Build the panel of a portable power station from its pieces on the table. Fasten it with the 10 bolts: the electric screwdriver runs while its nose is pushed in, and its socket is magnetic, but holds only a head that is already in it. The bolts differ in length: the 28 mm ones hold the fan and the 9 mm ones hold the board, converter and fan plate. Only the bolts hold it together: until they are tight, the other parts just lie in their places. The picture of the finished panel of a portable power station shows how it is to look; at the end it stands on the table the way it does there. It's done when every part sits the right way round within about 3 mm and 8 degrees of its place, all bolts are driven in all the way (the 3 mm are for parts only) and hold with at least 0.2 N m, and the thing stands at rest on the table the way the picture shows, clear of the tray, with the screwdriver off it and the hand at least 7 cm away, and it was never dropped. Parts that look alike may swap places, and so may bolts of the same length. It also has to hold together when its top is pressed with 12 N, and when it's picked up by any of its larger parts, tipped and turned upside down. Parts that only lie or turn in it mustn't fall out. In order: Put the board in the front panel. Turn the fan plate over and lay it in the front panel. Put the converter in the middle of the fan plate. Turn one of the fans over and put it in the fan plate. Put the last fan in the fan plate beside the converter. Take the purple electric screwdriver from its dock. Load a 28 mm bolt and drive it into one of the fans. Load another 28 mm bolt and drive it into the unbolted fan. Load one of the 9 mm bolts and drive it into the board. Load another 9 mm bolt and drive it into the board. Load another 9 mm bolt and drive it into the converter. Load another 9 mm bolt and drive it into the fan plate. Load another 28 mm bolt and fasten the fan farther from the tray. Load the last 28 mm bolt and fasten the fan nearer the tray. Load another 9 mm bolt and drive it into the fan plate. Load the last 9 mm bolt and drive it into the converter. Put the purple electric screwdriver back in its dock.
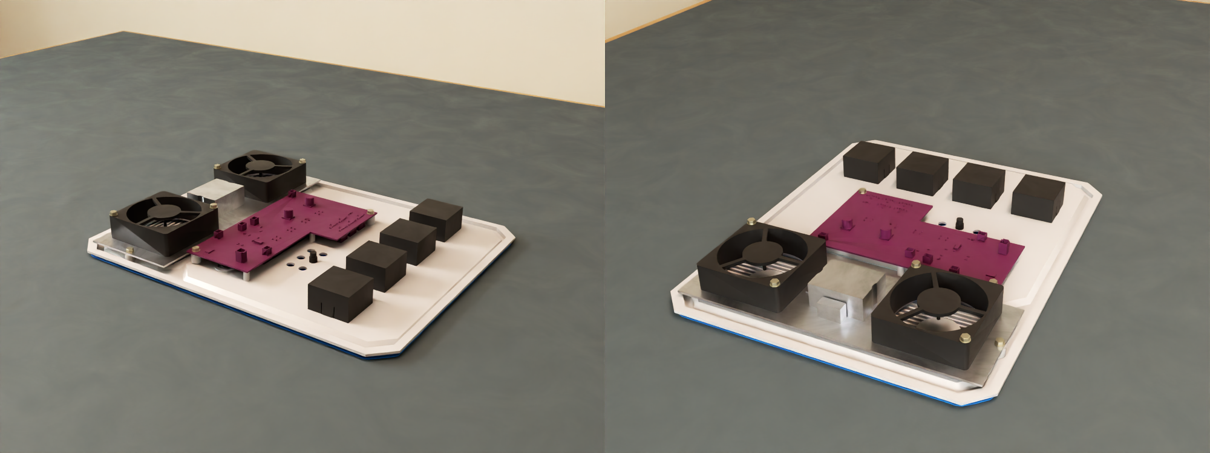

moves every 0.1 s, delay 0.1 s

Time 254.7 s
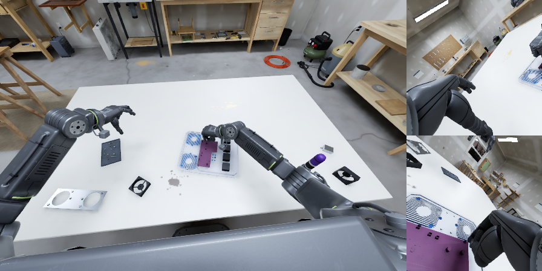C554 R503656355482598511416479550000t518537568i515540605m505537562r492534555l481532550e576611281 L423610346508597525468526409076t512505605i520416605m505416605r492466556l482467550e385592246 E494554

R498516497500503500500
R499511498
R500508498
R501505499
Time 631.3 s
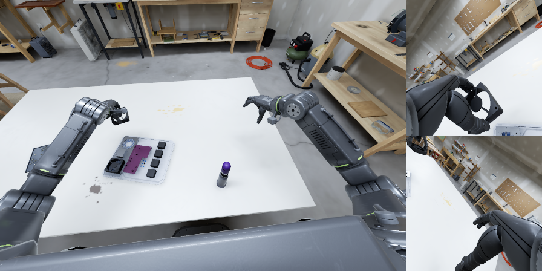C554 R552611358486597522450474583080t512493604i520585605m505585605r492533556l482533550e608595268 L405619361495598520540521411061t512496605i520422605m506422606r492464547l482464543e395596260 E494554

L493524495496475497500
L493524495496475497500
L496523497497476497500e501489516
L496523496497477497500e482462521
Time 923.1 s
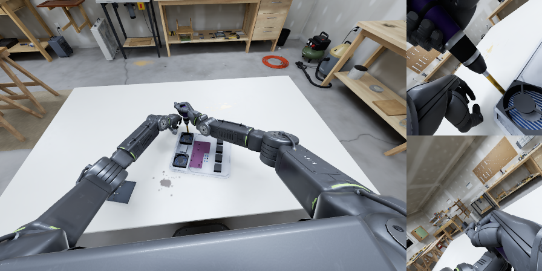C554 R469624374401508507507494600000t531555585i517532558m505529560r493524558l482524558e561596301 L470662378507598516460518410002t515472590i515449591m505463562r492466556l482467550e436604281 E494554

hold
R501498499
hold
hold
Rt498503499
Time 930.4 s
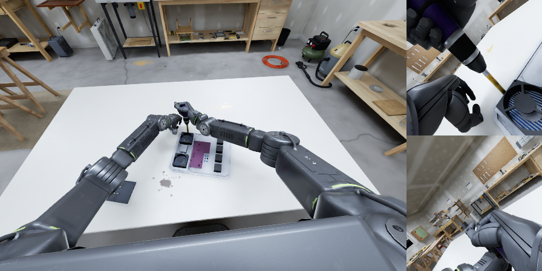C554 R469624374401508507507494600000t531555585i517532558m505529560r492524558l482523558e562596301 L470662377507598516460518410002t515472590i515449591m505463562r492466556l482467550e436604280 E494554

R500501499l500511478
R501502498
R501498498t497502499
hold
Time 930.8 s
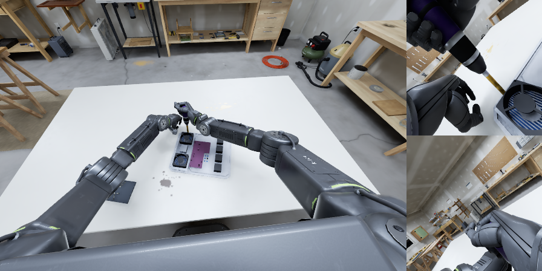C554 R469624374401508507507494600000t531555585i517532558m505529559r492524558l482524558e561596301 L470662378507598516460518410002t515472590i515449591m505463562r492466556l482467550e436604281 E494554

hold
Rr499511487
hold
R500498498
Rl499511479
Rt498503499
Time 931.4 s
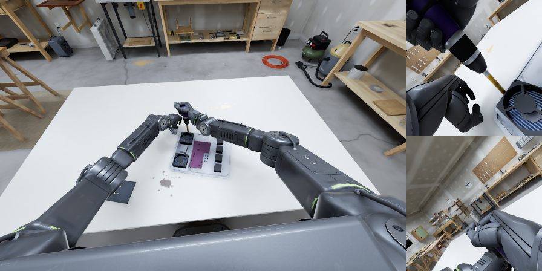C554 R469624374401508507507494600000t530555585i517532558m505529560r493524558l482524558e562596301 L470662377507598516460518410002t515472590i515449591m505463562r492466556l482467550e436604281 E494554

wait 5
R501496498t499503498
hold
hold
Rl498511479
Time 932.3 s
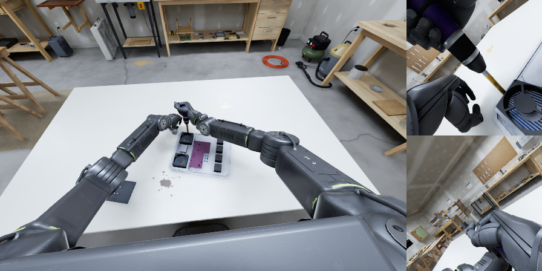C554 R469624374401508508507494600000t530555586i517532558m505529560r493524558l482524558e562596301 L470662377507598516460518410002t515472590i515449591m505463562r492466556l482467550e436604280 E494554

hold
hold
hold
Ri500506488l499511479
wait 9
Rl500511478
hold
hold
hold
hold
hold
hold
hold
hold
Rl499511479
hold
hold
hold
hold
hold
hold
hold
hold
Rl498511479
hold
hold
hold
hold
Rl499511479
hold
hold
hold
Rt498502498
hold
hold
hold
Rm499509485
hold
Rl500511478
hold
R500498499t498502500
hold
hold
R501499499
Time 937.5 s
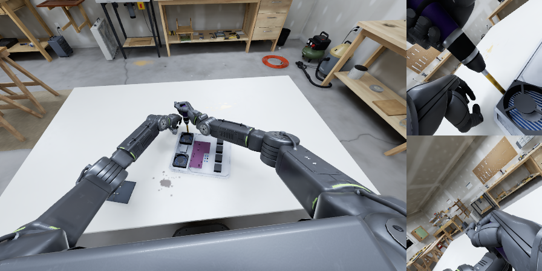C554 R469624374401508507507494600000t530555585i517532558m504529560r493524558l482524558e562596301 L470662377507598516460518410002t515472590i515449591m505463562r492466556l482467550e436604280 E494554

hold
hold
R500499499m500509484l499511479
R500500498
R500501498
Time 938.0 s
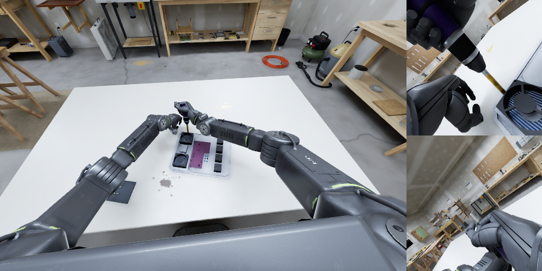C554 R469624374401508507507494600000t530555586i517532558m504529560r493524558l482524558e562596301 L470662377507598516460518410002t515472590i515449591m505463562r492466556l482467550e436604280 E494554

R501501498
R501502498
R501503498
R500498498t498503498
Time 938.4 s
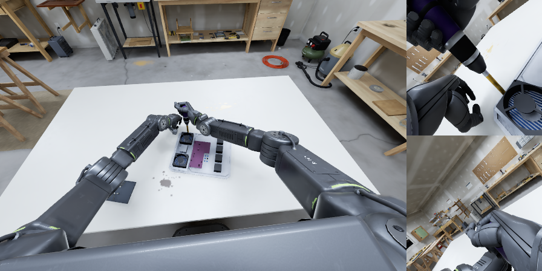C554 R469624374401508507507494600000t530555586i517532558m505529559r493524558l482524558e561596301 L470662377507598516460518410002t515472590i515449591m505463562r492466556l482467550e436604281 E494554

hold
hold
R501498499
Rl498511479
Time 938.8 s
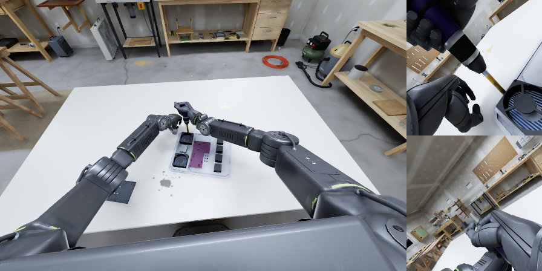C554 R469624374401508507507494600000t530555585i517532558m505529559r493524558l482524558e561596301 L470662378507598516460518410002t515472590i515449591m505463562r492466556l482467550e436604281 E494554

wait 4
Rl499511479
hold
R500497498
R501496498
R501496498i499506488
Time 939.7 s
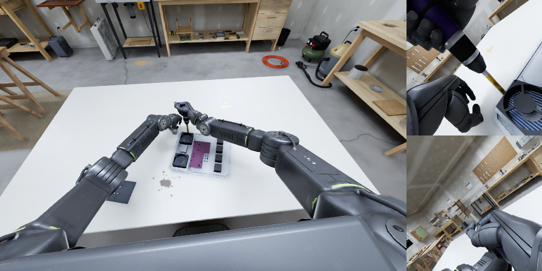C554 R469624374401508507507494600000t530555585i517532558m505529560r493524558l482523558e561596301 L470662377507598516460518410002t515472590i515449591m505463562r492466556l482467550e436604280 E494554

hold
Rt499502499
Rr498511487
R500498498
hold
hold
hold
Rl500511478
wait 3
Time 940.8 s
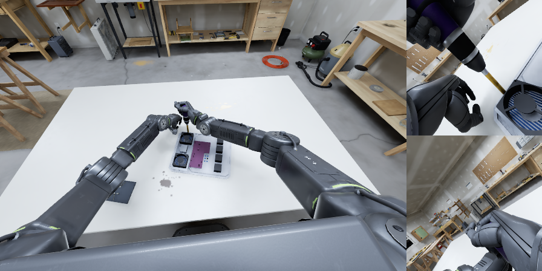C554 R469624374401508507507494600000t530555586i517532558m505529560r493524558l482524558e562596301 L470662377507598516460518410002t515472590i515449591m505463562r492466556l482467550e436604280 E494554

hold
hold
hold
Rt498503499
hold
Rr499512487
hold
Rl499511479
hold
hold
hold
Ri500505488
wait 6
Rl498511479
hold
hold
hold
Rl499511479
hold
hold
hold
hold
Rt498502498
hold
hold
Rt498502499r498511487
hold
hold
hold
Rl500511478
Rt498502500
Rr499511487
hold
R500498499
hold
R500499499
Rt498503498
hold
R500499498l499511479
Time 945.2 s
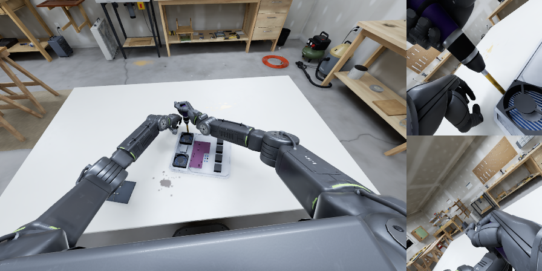C554 R469624374401508507507494600000t530555586i517532558m505529560r493524558l482524558e562596301 L470662377507598516460518410002t515472590i515449591m505463562r492466556l482467550e436604280 E494554

R500500498
R500501498
hold
R500501498i499506488
R500501498m500509485
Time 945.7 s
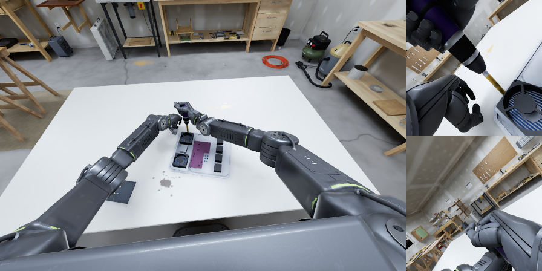C554 R469624374401508507507494600000t530555585i517532558m505529560r493524558l482524558e561596301 L470662377507598516460518410002t515472590i515449591m505463562r492466556l482467550e436604280 E494554

R500498498t499503498
hold
R501498499l498511479
hold
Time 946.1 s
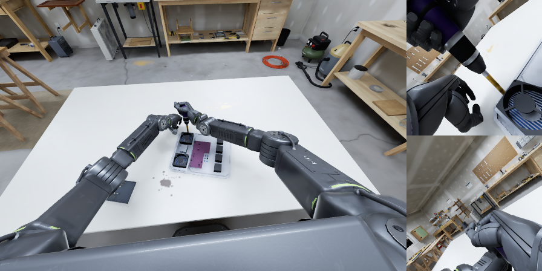C554 R469624374401508507507494600000t530555585i517532558m505529560r493524558l482524558e561596301 L470662378507598516460518410002t515472590i515449591m505463562r492466556l482467550e436604281 E494554

hold
hold
hold
Rl499511479
Rt498502499
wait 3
Ri500506488r498511486
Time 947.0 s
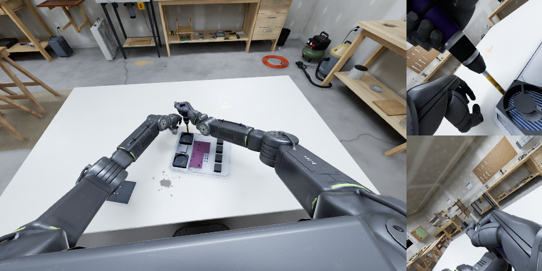C554 R469624374401508507507494600000t530555585i517532558m505529560r493524558l482523558e561596301 L470662377507598516460518410002t515472590i515449591m505463562r492466556l482467550e436604280 E494554

R500496498
hold
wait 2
R501498498l500511478
hold
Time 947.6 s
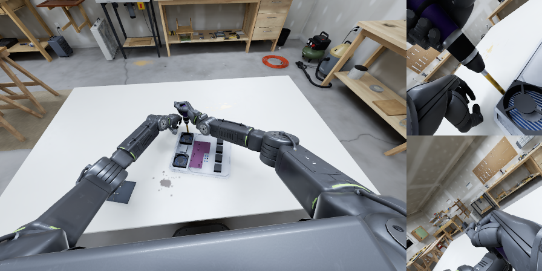C554 R469624374401508507507494600000t530555585i517532558m505529560r492524557l482523558e561596301 L470662377507598516460518410002t515472590i515449591m505463562r492466556l482467550e436604280 E494554

Rr499511486
hold
hold
hold
Rt498503499m499509484r499511487
hold
hold
Rl499511479
hold
hold
hold
hold
hold
Rr498511487
hold
Rm500509484
Rl498511479
hold
hold
hold
Rl499511479
hold
Rt498502498
hold
hold
hold
hold
Rt499502500
hold
hold
Rr499511487
Rl500511479
hold
hold
Rt498503498
hold
hold
hold
hold
hold
Rl499511479
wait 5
R501499498
Rl498511479
hold
R501499498
R501500498
R501501498l499511479
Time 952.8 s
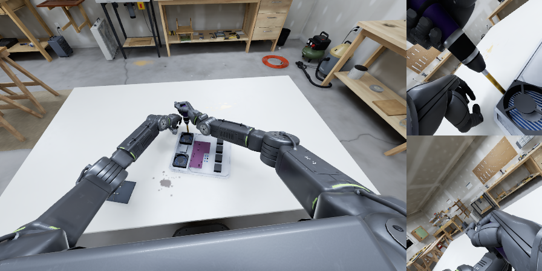C554 R469624374401508507507494600000t530555585i517532558m505529559r493524558l482523558e562596301 L470662377507598516460518410002t515472590i515449591m505463562r492466556l482467550e436604280 E494554

hold
R500501498
R500502499
R500498498i499506488
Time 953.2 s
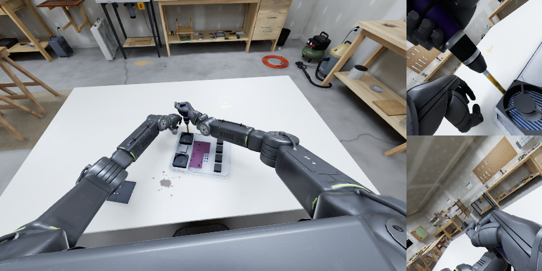C554 R469624374401508507507494600000t530555585i517532558m505529559r493524558l482523558e562596301 L470662377507598516460518410002t515472590i515449591m505463562r492466556l482467550e436604281 E494554

hold
hold
R501498499
hold
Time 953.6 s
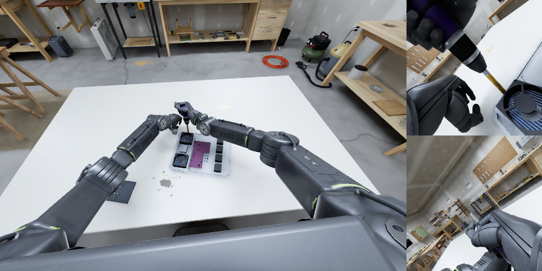C554 R469624374401508507507494600000t530555585i517532558m505529559r493524558l482523558e562596301 L470662378507598516460518410002t515472590i515449591m505463562r492466556l482467550e436604281 E494554

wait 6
Rr498511487l500511478
hold
R500498498
R500497498
R500496498i500506488
hold
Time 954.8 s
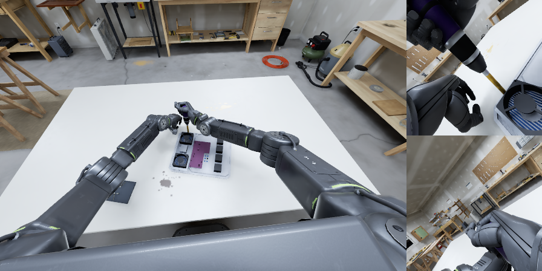C554 R469624374401508507507494600000t530555585i517532558m505529559r492524558l482524558e562596301 L470662377507598516460518410002t515472590i515449591m505463562r492466556l482467550e436604280 E494554

hold
hold
Rl499511479
hold
hold
hold
hold
hold
hold
Rr499511487
hold
hold
Rl498511479
hold
hold
hold
Rl499511479
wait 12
Rl500511478
hold
hold
Rm499509485
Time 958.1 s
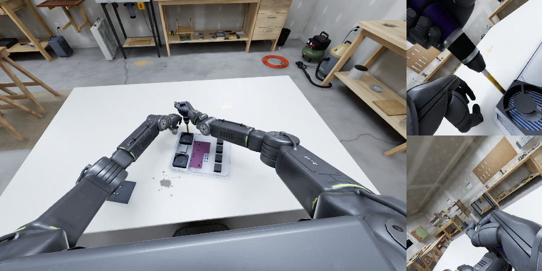C554 R469624374401508507507494600000t530555585i517532558m505529560r493524558l482523558e562596301 L470662377507598516460518410002t515472590i515449591m505463562r492466556l482467550e436604280 E494554

hold
hold
hold
hold
Rl499511479
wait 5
Rm500509484
hold
hold
Rl498511479
hold
hold
R500499498
Rl499511479
R500500498
hold
R500501498
hold
R500501499
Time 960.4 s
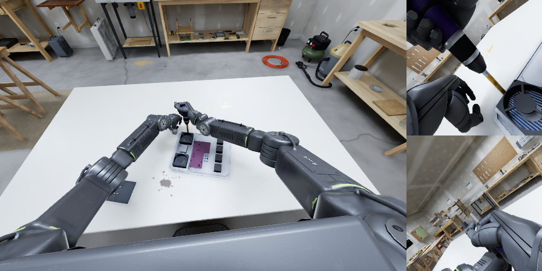C554 R469624374401508507507494600000t530555585i517532558m505529560r493524558l482523558e562596301 L470662377507598516460518410002t515472590i515449591m505463562r492466556l482467550e436604280 E494554

R501501499
R500498498
R501498498
Rr498511487
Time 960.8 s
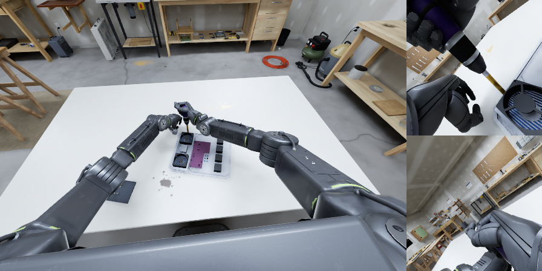C554 R469624374401509507507494600000t530555585i517532558m505529559r493524558l482523558e561596301 L470662378507598516460518410002t515472590i515449591m505463562r492466556l482467550e436604281 E494554

Ri499506488
hold
hold
hold
Rt498503499
Rl500511478
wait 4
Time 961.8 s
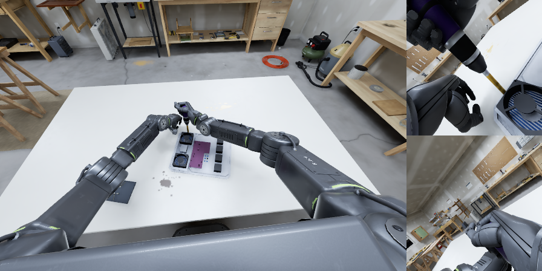C554 R469624374401508507507494600000t530555586i517532558m505529560r492524558l482523558e562596301 L470662377507598516460518410002t515472590i515449591m505463562r492466556l482467550e436604280 E494554

R500497499
Rt498503498
R500496499
Ri500506488
Rr499511487l499511479
hold
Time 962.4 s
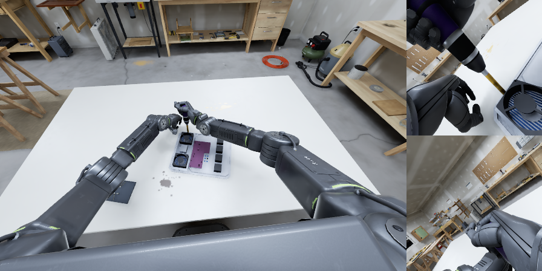C554 R469624374401508507507494600000t530555585i517532558m505529559r492524558l482523558e562596301 L470662377507598516460518410002t515472590i515449591m505463562r492466556l482467550e436604280 E494554

hold
hold
hold
hold
hold
hold
hold
hold
hold
Rl498511479
hold
hold
hold
Rl499511479
Rt498502499
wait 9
Rl500511479
hold
hold
hold
hold
hold
hold
hold
Rt499502498l499511479
hold
hold
hold
hold
hold
hold
Rl498511479
Rt498502500
hold
hold
Rl499511479
hold
hold
hold
hold
hold
hold
R501498499
R501499499
hold
hold
R500499499t499503498
R500500498
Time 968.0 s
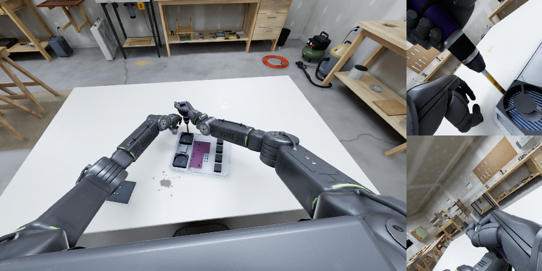C554 R469624374401508507507494600000t530555586i517532558m505529560r493524558l482523558e562596301 L470662377507598516460518410002t515472590i515449591m505463562r492466556l482467550e436604280 E494554

R500501498l500511479
R501501498
R501501498
R501501498
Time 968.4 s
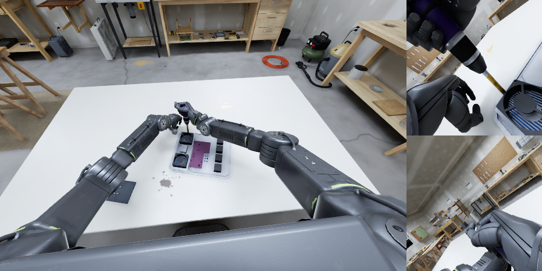C554 R469625374401508507507494600000t531555585i517532558m505529560r493524558l482524558e561596301 L470662377507598516460518410002t515472590i515449591m505463562r492466556l482467550e436604280 E494554

R500502498
R500503498
R500503498
R500503498
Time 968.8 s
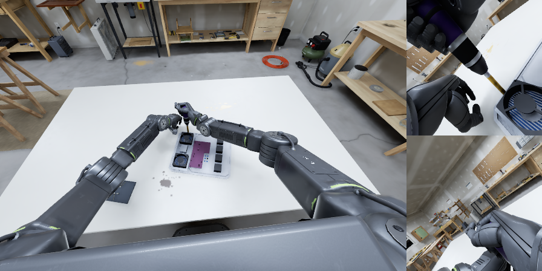C554 R469625374401508507507494600000t531555585i517532558m505529560r493524558l483524558e561596301 L470662377507598516460518410002t515472590i515449591m505463562r492466556l482467550e436604280 E494554

R500498498l499511479
hold
R501497499
Rt498503499
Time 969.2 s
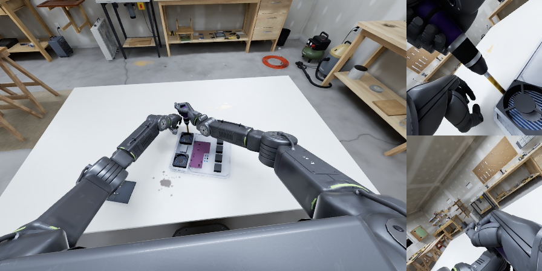C554 R469626374401509507507494600000t531555585i517532558m505529559r493524558l482524558e561596301 L470662378507598516460518410002t515472590i515449591m505463562r492466556l482467550e436604281 E494554

hold
hold
Rl498511479
hold
hold
Rr498511487
Rl499511479
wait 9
Rt498502498
hold
hold
Rr499511487
Ri499506489
Rl500511478
hold
Rt498502499
hold
hold
hold
hold
hold
Rt498502500l499511479
hold
hold
hold
hold
hold
Rt499503498
hold
hold
Ri500506488
hold
Rl498511479
hold
hold
hold
Rl499511479
R500499498
R500501498
R500503498t498503498
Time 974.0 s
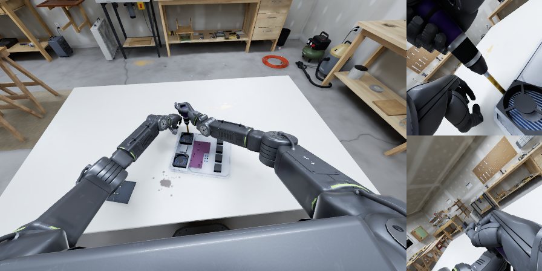C554 R469625374401508507507494600000t530555586i517532558m505529560r493524558l482523558e561596301 L470662377507598516460518410002t515472590i515449591m505463562r492466556l482467550e436604280 E494554

R500504498
R501505498
R501504499
R501502499
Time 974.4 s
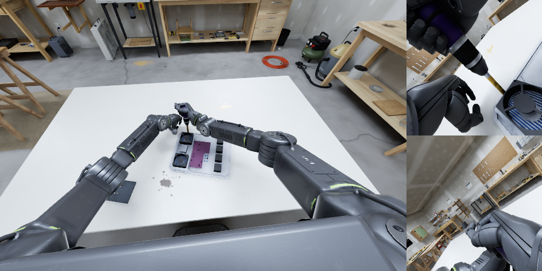C554 R469626374401509507507494600000t530555585i517532558m505529559r493524558l482523558e560596301 L470662378507598516460518410002t515472590i515449591m505463562r492466556l482467550e436604281 E494554

hold
R501502498
hold
hold
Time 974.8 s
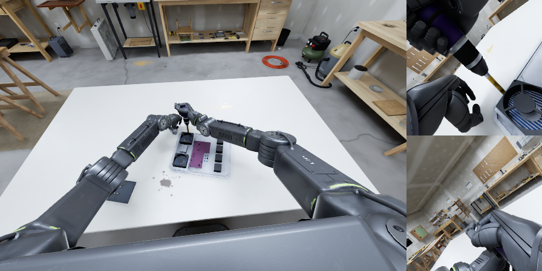C554 R469626375401509507507494600000t530555585i517532558m505529559r493524558l482523558e560596301 L470662378507598516460518410002t515472590i515449591m505463562r492466556l482467550e436604281 E494554

Rl499511479
hold
hold
hold
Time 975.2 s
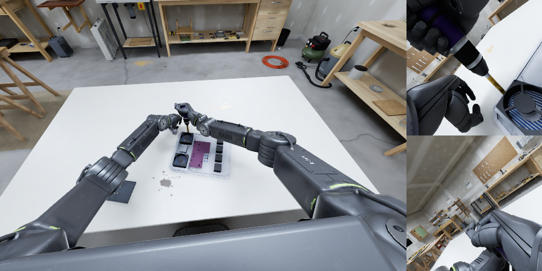C554 R469626375401509507507494600000t530555585i517532558m505529559r493524558l482523558e560596301 L470662378507598516460518410002t515472590i515449591m505463562r492466556l482467550e436604281 E494554

Rm500509485
hold
R501503498
hold
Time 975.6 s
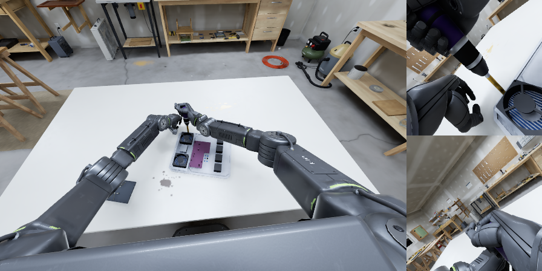C554 R469626375401509507507494600000t530555585i517532558m505529560r493524558l482523558e560596301 L470662378507598516460518410002t515472590i515449591m505463562r492466556l482467550e436604281 E494554

R501502498
Rl500511478
hold
R502502499
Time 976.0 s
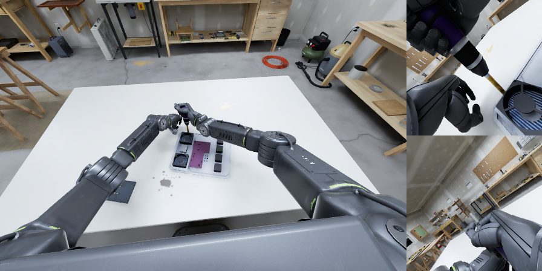C554 R469627375401509507507494600000t530555585i517532558m505529560r493524558l482523558e560596301 L470662378507598516460518410002t515472590i515449591m505463562r492466556l482467550e436604281 E494554

hold
Rt499502499r498511487l499511478
R501503498
hold
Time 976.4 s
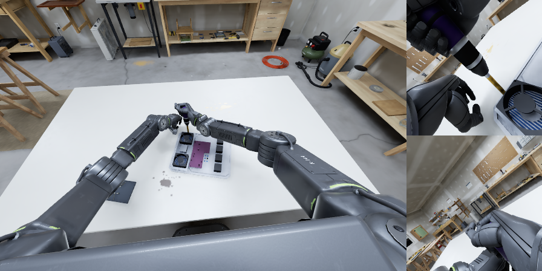C554 R469627375401509507507494600000t530555585i517532558m505529559r493524558l483523558e560596301 L470662378507598516460518410002t515472590i515449591m505463562r492466556l482467550e436604281 E494554

Ri499506488
R502502498
hold
hold
